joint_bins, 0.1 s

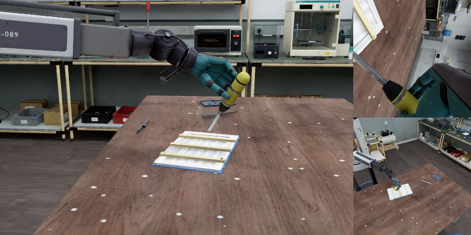R joints -28 84 105 -39 -31 -23, 749 277 952, 66 -49 -57, 57 82 -4, 28, tips 16 23 122, 20 66 123, 4 65 123, -12 64 119, -27 59 108. Torso joints 645. Base. Camera 695 -774 1165, -9 96 -26, 100 9 0

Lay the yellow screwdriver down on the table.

122 129 133 131 119 135 36 128 128 128 128 128 128 128 128 128 128 128 128 128 128 128 128 128 128 128
